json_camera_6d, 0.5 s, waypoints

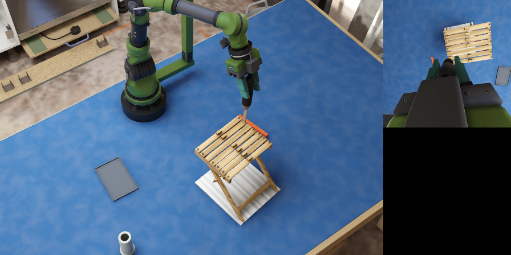R 172 -110 1600, 25 78 58, -73 54 -42, 33. Camera 1605, 0 -59 -81
{"arm": {"position": [0.172, -0.110, 1.600], "rotation": [0.637, 0.320, -0.701, -0.730, 0.543, -0.415], "gripper": 0.033}}

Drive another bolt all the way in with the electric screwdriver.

{"arm": {"position": [0.172, -0.108, 1.603], "rotation": [0.638, 0.322, -0.700, -0.730, 0.543, -0.416], "gripper": 0.000}}
